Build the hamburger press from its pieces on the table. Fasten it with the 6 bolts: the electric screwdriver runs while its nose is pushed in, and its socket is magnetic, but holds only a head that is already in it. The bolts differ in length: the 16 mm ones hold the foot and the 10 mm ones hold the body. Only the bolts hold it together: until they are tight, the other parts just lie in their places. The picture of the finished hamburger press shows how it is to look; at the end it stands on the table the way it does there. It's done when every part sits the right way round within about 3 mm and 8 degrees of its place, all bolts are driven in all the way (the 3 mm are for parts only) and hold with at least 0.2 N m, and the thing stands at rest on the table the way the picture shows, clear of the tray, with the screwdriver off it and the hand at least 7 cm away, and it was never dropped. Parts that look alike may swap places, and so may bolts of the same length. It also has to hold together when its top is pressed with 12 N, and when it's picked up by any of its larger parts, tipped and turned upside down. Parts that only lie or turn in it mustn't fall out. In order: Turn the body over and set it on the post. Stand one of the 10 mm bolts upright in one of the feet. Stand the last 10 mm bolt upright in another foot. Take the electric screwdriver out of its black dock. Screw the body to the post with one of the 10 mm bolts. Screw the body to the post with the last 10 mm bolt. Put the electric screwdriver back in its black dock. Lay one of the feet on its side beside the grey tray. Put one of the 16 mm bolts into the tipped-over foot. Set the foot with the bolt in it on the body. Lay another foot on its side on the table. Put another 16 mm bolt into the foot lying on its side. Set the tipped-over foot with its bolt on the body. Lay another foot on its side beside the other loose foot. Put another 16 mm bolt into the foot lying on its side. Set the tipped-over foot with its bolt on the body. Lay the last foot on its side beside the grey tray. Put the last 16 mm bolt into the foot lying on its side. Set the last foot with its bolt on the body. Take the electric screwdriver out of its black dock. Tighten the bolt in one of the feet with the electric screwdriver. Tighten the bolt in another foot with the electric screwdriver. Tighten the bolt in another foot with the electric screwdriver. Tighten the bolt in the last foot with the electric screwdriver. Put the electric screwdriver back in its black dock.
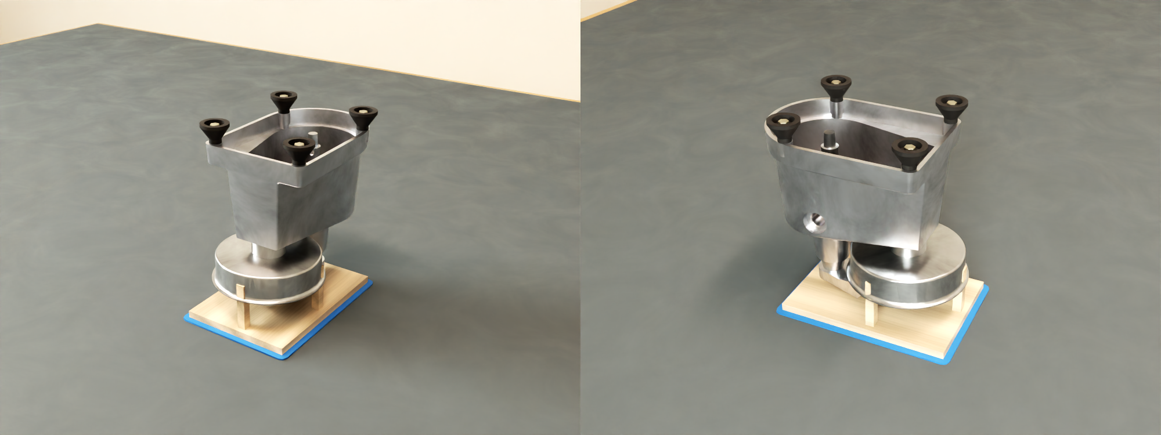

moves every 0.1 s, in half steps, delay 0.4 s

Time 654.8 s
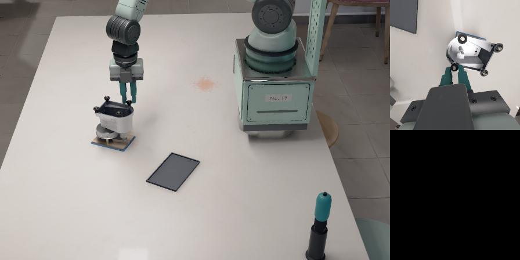C535 R453742633500600500400500496018e490621671

hold
hold
hold
hold
hold
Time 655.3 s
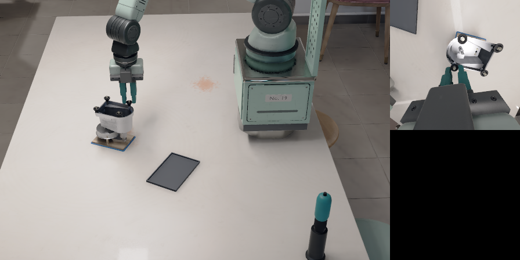C535 R453742634500600500400500496018e490621671

hold
hold
hold
hold
hold
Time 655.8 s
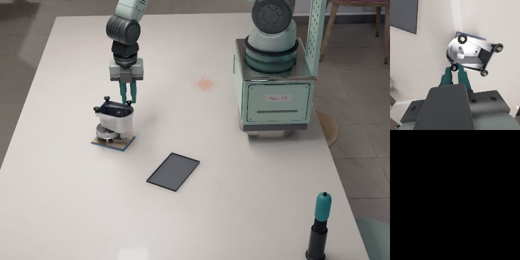C535 R453742633500600500400500496018e490621671

hold
hold
hold
hold
hold
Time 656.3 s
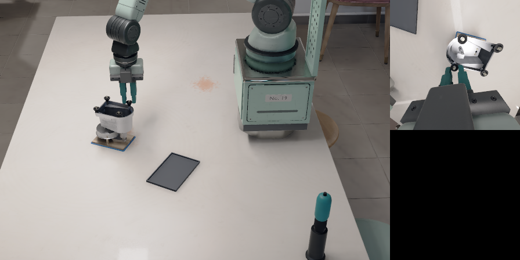C535 R453742633500600500400500496018e490621671

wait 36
R500498503
R501498501
hold
R501500501
R500500503
